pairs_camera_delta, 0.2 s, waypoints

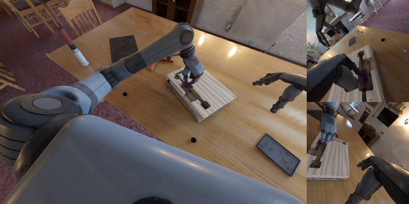R 424 -25 391, -1 47 88, 2 -88 47, 96, tips 17 -13 122, 29 106 123, 6 107 125, -18 107 121. L 181 -105 540, 0 47 88, -79 -54 28, 0, tips 17 -36 123, 24 -55 125, 6 -44 70, -13 -40 63. Base. Head 21 62. Camera 528, 0 -47 -88

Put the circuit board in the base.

R: position x=+0 y=+0 z=+0 thumb thumb_x=+0 thumb_y=+0 thumb_z=+0 index index_x=+0 index_y=+0 index_z=+0 middle middle_x=+0 middle_y=+0 middle_z=+0 ring ring_x=+0 ring_y=+0 ring_z=+0 | L: position x=+1 y=+1 z=+3 rotation rx=+1.5 ry=-0.4 rz=+0.8 grip=+1 thumb thumb_x=+1 thumb_y=-3 thumb_z=-1 index index_x=+0 index_y=+3 index_z=-1 middle middle_x=+0 middle_y=+0 middle_z=+0 ring ring_x=+0 ring_y=+0 ring_z=+0 | base forward=+0 left=+0 turn_left=+0.0
